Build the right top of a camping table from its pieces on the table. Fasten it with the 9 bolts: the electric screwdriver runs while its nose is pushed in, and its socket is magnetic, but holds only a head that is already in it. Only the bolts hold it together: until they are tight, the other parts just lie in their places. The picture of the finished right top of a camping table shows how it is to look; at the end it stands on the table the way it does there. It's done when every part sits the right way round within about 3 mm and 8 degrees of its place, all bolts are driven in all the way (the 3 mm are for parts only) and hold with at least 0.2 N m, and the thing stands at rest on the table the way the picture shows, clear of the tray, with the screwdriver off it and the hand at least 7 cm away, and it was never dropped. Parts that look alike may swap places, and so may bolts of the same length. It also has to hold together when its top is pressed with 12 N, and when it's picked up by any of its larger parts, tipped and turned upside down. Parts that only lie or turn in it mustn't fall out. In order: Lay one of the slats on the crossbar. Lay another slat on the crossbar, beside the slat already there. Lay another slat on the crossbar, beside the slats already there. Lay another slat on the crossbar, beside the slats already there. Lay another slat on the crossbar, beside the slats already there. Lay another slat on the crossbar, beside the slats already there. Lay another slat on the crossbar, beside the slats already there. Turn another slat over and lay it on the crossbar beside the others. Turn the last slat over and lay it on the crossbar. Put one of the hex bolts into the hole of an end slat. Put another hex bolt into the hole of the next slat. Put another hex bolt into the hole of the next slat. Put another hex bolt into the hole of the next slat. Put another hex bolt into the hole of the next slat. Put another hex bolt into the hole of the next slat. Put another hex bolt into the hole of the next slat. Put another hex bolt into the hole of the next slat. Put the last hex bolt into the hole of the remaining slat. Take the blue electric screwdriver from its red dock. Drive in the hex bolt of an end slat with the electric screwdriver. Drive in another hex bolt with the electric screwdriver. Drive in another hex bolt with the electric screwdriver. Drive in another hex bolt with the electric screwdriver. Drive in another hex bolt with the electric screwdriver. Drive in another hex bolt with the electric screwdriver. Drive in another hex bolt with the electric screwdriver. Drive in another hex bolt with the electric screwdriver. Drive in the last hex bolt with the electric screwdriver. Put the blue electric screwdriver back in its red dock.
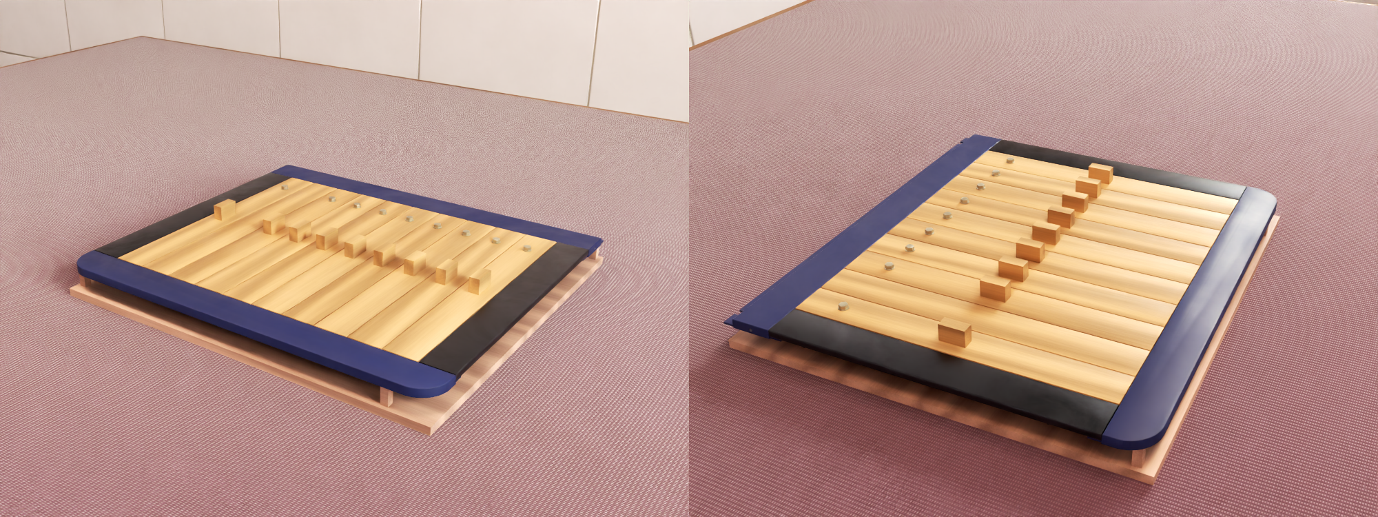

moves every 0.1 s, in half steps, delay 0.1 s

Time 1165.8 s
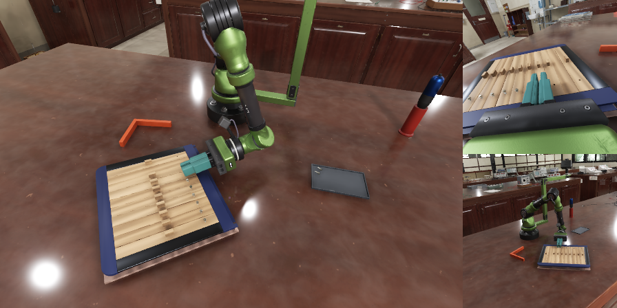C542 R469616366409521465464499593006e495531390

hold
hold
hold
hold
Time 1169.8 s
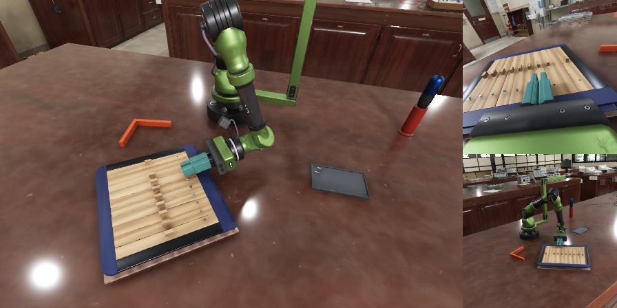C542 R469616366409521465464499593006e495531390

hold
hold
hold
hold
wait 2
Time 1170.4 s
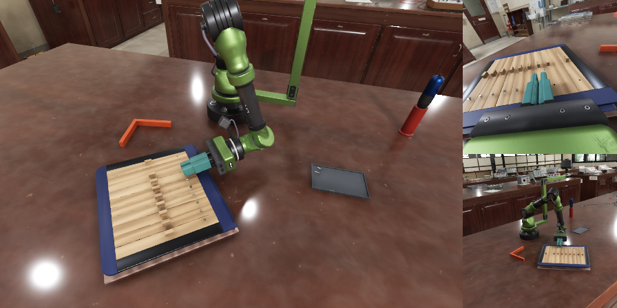C542 R469616366409521465464499593006e495531390

hold
hold
R500500500500500500514
R500500500500500500505
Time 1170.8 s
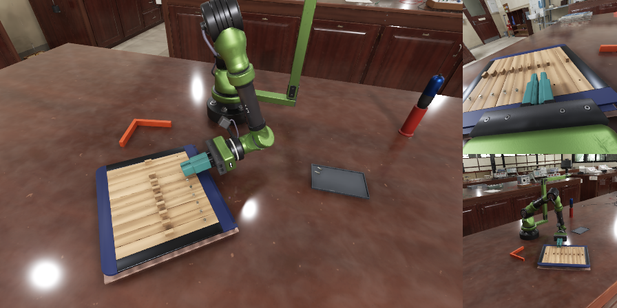C542 R469616366409521465464499593006e495531390

hold
hold
hold
hold
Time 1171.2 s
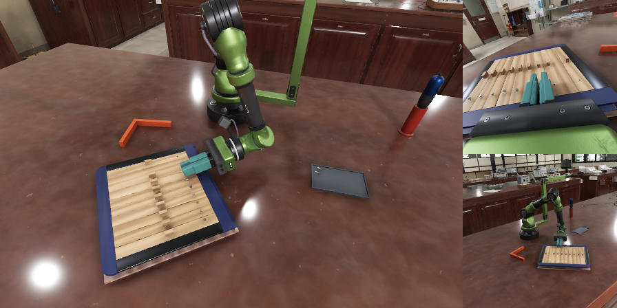C542 R469616366409521465464499593011e495531390

R500498500
R500494500
R500486500
R500470500
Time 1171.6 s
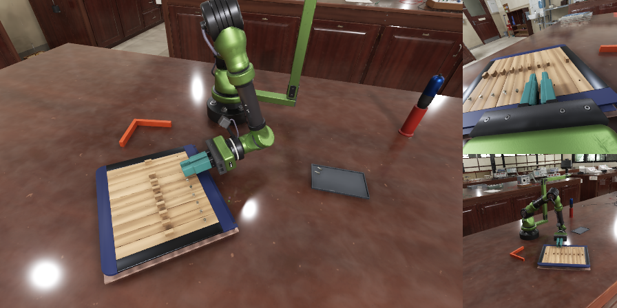C542 R469615366409521465464499593011e495530390

R502452501
R510430502501504496500e490438552
R518416502503510491500
R528408504506518483500
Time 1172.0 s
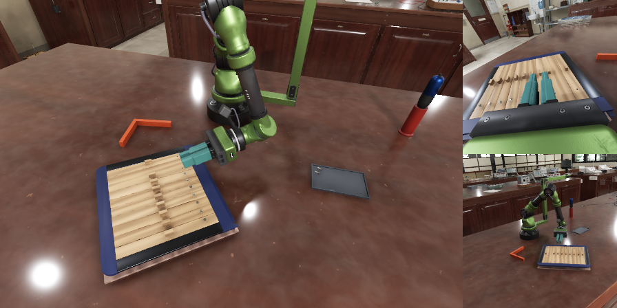C542 R470605366409522466465499594011e494521397

R536408507509524476500
R543410510508528471500e496442586
R549414512506530466500
R555418512505534463500
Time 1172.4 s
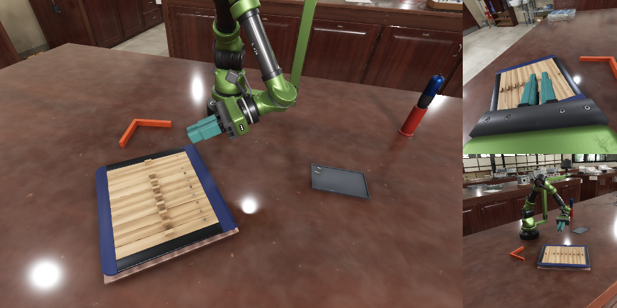C542 R477586368410539482480499598011e493506415

R566426512504536461500
R581442511499540455500
R594462511496544452500
R605488511493546450500e494510481
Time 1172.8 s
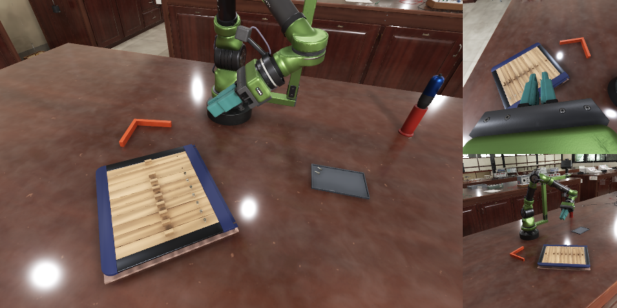C542 R492571370424564505506499600011e495501425

R611512511488546451500
R612534509485544454500
R609550506484542458500
R604560502482538463500e481518472
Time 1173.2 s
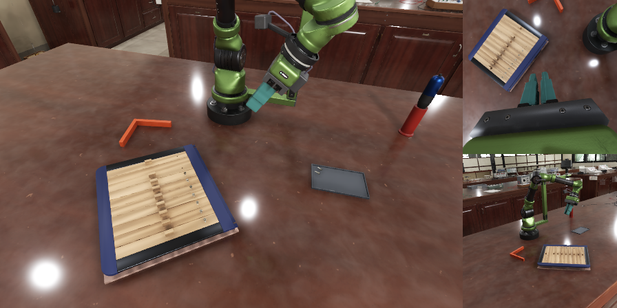C542 R515571372455587519537499593011e494503421

R600566501478536466500
R598570500478536468500
R594570498476536468500
R593570496475534469500
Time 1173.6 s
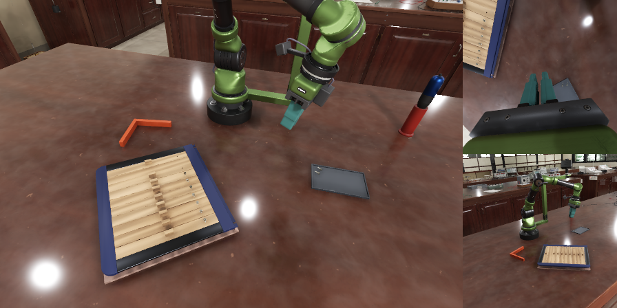C542 R536584372483598513560500580011e491507415

R591570495474534473500
R587572496472534477500e519512477
R578574497473530480500
R563578497476524483500
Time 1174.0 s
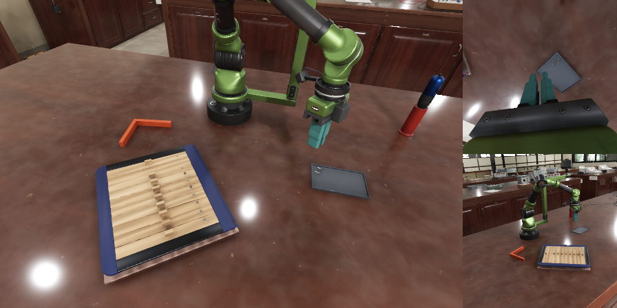C542 R556598371503600496578501563011e494509411

R545576499483516487500
R523566502492508493500
R508550503
R499528502
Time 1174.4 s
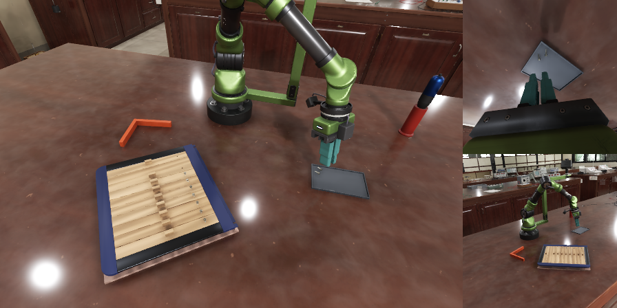C542 R566613371510598483585500553011e502512406

hold
hold
hold
hold
hold
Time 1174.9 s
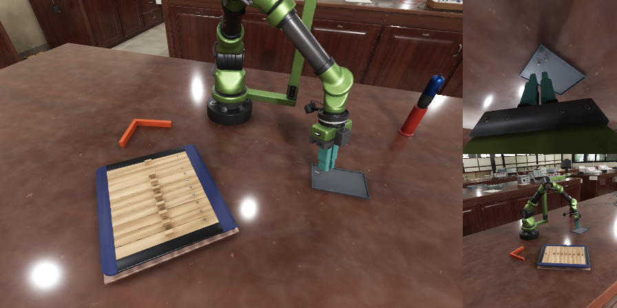C542 R566617371510598483585500553011e502513405

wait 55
R499510502
R499526502
R499538502
R501538503
R502528501
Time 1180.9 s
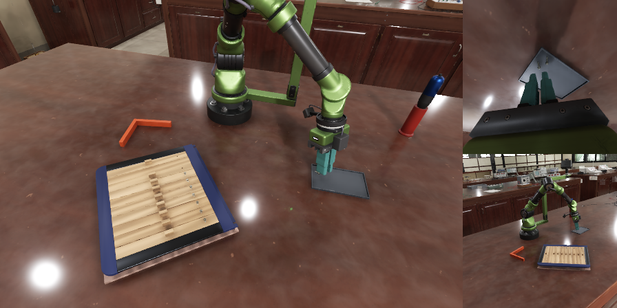C542 R565621371510598483585500553011e504515403

R500516500
hold
R499504502
hold
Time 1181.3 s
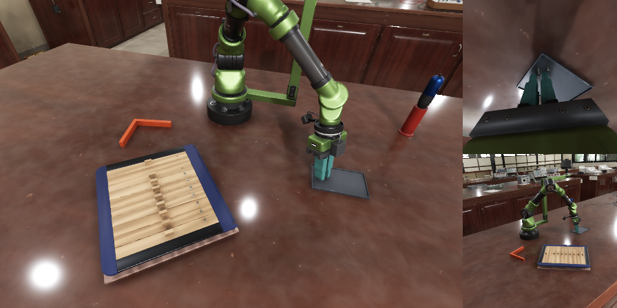C542 R565625371510598483585500553011e506517401

hold
R500502500500500500489
hold
hold
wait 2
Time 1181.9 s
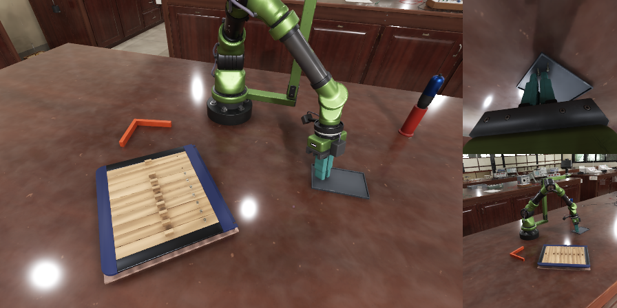C542 R566625371510598483585500553006e506517401

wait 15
R500498500500498500500
R498488499500492500500
R501482498500486500500
R503486497500478500500
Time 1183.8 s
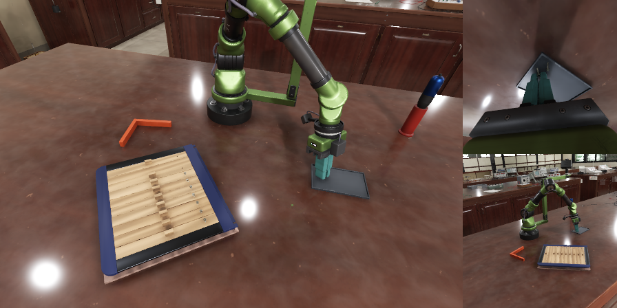C542 R565624371511598483584500555006e505517402

R505494498500470500500e481510489
R505500498500466500500
R504504500500470500500
R504510500500478500500
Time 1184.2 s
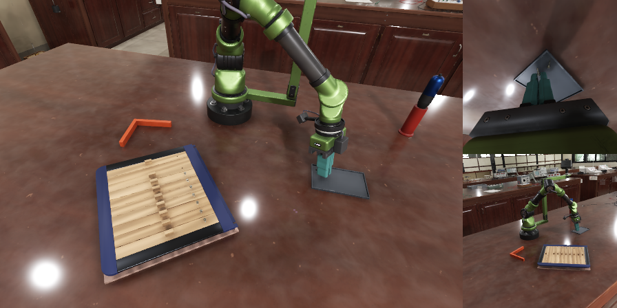C542 R566623371514598486571500571006e501518400

R503516499500486500500
R500512500
R500506500500498500514
R500502500500500500505
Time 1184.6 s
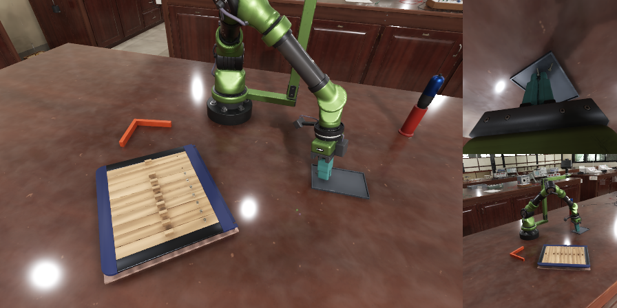C542 R567625371516598487562500578006e501520398

hold
hold
hold
hold
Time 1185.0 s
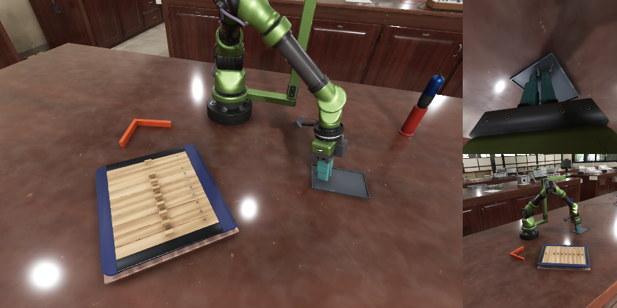C542 R567625371516598487562500578011e501520398

R499496502500498500500
R499484502500490500500
R499476502500480500500
R499482502501464503500
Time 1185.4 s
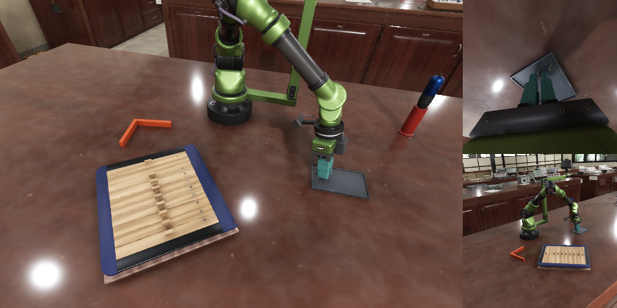C542 R567623371516598488558500581011e500520398

R499492504501450503500
R499496504501444503500
R497496503500444504500e477524481
R497498503500442504500
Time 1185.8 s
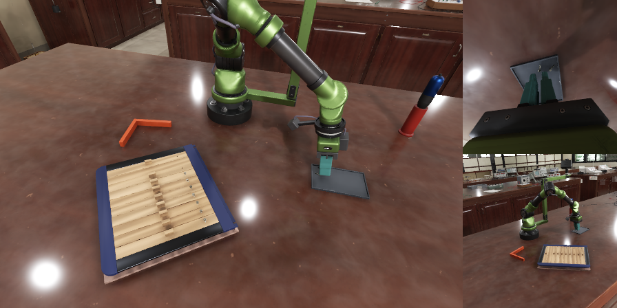C542 R566621372517598495526500597011e495522396

R497498503500442504500
R498496506500442504500
R496496505500442504500
R497498503499444504500
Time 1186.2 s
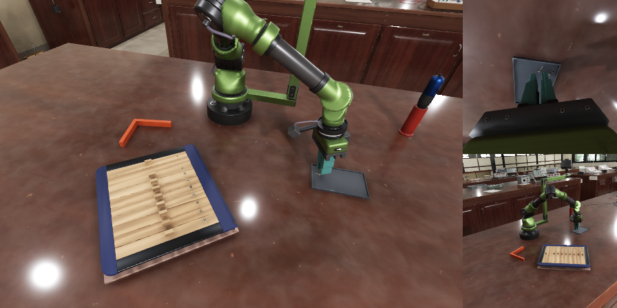C542 R566620373515599503484500599011e493526393

R495498502499444504500
R497498503499442504500
R497498503499442504500
R497498503497442503500e501512492
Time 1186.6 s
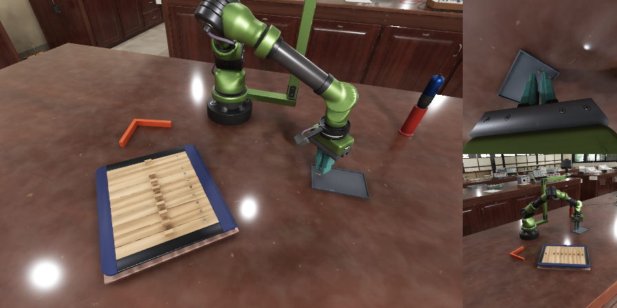C542 R565620374510599507445499583011e493528392

R495496502497442501500
R495496502497444501500
R495496502497444503500
R497498503497442503500
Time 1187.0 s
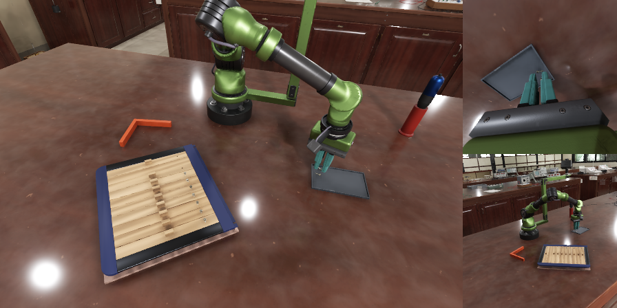C542 R564619374505599509416500554011e493530390

R496498500496442500500
R496498500496444500500
R497496501496444500500
R497496501497442501500e501504498
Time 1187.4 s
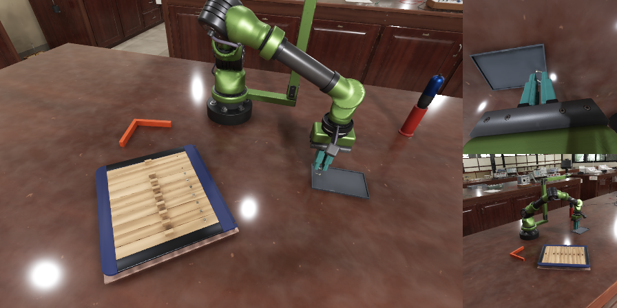C542 R563619374501600507401500514011e494530390

R497496501497442501500
R497496501496444499500
R497496501496444499500
R496498500496444499500
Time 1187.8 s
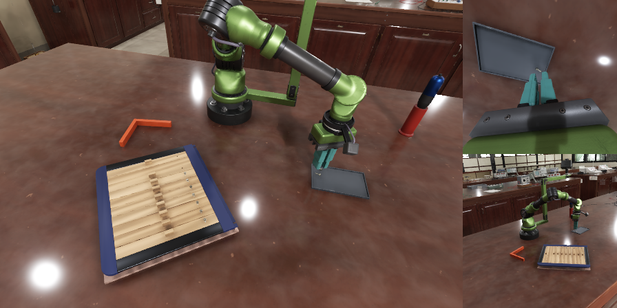C542 R563618375498600504404500473011e495530390

R497498501496444499500e492502499
R497496501496444499500
R497498501497446497500
R500498500499454497500
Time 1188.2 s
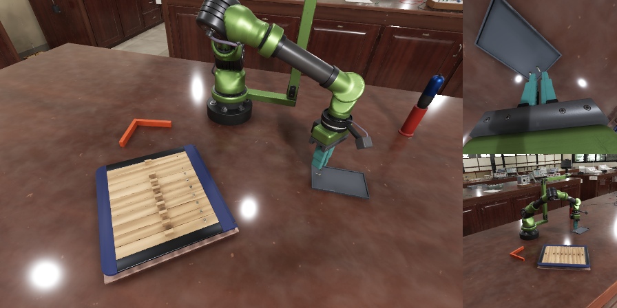C542 R562617375498600501423499436011e493530391

R500498500498466499500
R500498500498482499500
hold
hold
